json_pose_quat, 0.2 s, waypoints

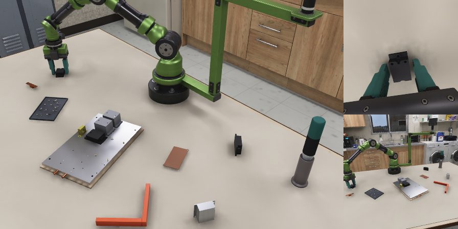R 257 -452 14, 0 0 -100, -80 60 -1, 48. Camera 781 890 757, -54 -60 -59, -74 67 0
{"arm": {"position": [0.257, -0.452, 0.014], "rotation": [0.001, -0.450, 0.893, -0.003], "gripper": 0.048}}

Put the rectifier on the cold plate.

{"arm": {"position": [0.258, -0.452, 0.014], "gripper": 0.008}}
